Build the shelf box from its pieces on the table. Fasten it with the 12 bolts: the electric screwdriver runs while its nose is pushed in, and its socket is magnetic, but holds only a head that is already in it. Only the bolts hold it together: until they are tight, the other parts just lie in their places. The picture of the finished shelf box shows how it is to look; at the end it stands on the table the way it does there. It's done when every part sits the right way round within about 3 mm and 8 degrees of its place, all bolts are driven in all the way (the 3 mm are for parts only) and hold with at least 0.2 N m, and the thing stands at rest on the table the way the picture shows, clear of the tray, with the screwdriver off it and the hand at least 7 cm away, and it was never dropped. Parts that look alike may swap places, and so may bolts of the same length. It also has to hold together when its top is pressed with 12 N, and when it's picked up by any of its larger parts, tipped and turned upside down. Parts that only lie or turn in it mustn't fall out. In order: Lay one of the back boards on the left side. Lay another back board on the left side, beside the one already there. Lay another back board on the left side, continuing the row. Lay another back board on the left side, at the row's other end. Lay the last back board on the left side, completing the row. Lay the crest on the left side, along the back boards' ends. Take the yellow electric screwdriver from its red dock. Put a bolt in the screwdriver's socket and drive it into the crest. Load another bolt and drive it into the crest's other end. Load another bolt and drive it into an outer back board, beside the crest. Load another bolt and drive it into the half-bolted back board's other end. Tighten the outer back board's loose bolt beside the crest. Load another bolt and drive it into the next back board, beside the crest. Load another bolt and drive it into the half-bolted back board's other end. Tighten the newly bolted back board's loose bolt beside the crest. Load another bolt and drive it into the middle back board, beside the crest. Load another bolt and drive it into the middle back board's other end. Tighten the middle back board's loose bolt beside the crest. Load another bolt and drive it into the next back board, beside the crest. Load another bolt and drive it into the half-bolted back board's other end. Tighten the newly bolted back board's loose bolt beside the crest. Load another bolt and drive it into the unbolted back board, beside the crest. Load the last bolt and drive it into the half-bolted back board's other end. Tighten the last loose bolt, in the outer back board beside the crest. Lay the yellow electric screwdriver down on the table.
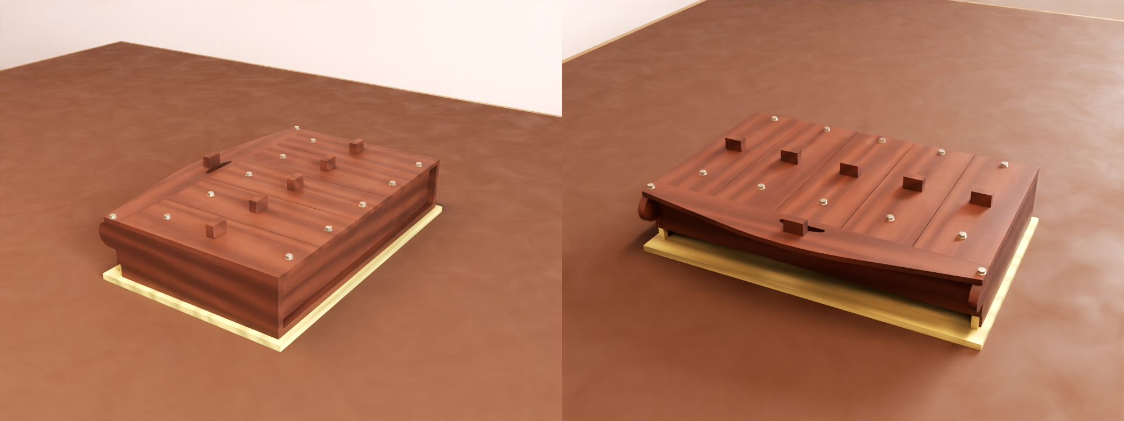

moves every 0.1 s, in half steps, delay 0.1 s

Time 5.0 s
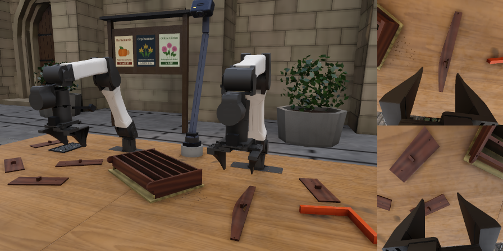C511 R399566486502600501592499462075 L535568431499600501593501463075

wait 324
R490502498498496501500 L505498498498494501500
R473508492496484502500 L518494492495482502500
R446514491495472502495 L538492488490466502494
R414520492493458503500 L566496482487446501500
R381526493492448506495 L596498480486428502493
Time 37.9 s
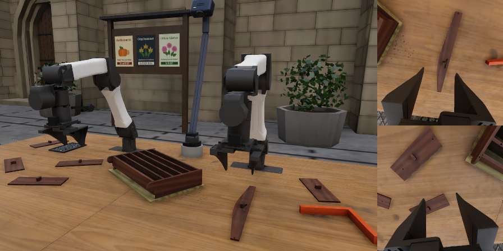C511 R397566486502600501594499467070 L537568431499600501595501468069

R355532498492440506500 L617500479484414503500
R340536505492434508496 L632504483483404501494
R333536512493430510500 L639508494483398501500
R329536518494428511495 L642512505483394501494
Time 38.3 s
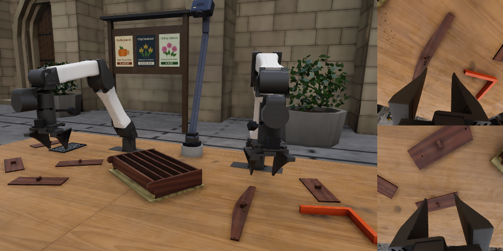C511 R379569488500600499599500487061 L554570429499600497600501506058

R326536526495426513500 L641516517483392501500
R324536531495426513495 L638516525484392498495
R324538538497426514500 L631516530484396498500
R328538545498428516495 L623516536484398498494
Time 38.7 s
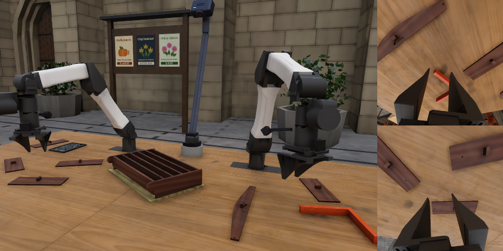C511 R357574494497600496599503513051 L575573433501600494585502553047

R334536551500430515500 L616518541484400498500
R347534554502436514497 L611520549484400498494
R359530553501444513500 L609522559485398496500
R381526548503456512500 L601522565485402496496
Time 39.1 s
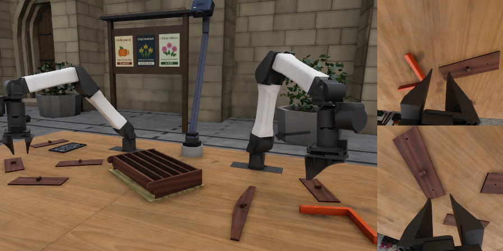C511 R336578503494600495592508538043 L592576441504600491552505586035

R411522537 L588522566488410497500
R441518524 L570518561489426496500
R464514512502488504500 L548512544494446496500
R477510502502492504503 L530508528
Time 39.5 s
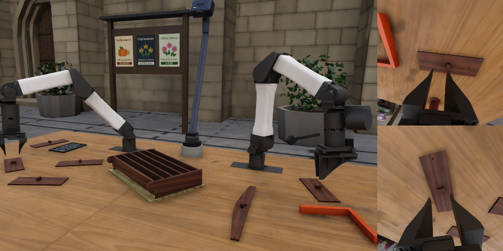C511 R325580510492600495587510549043 L604580452508599491513508599031

L517502514
hold
hold
R485510496501498502503
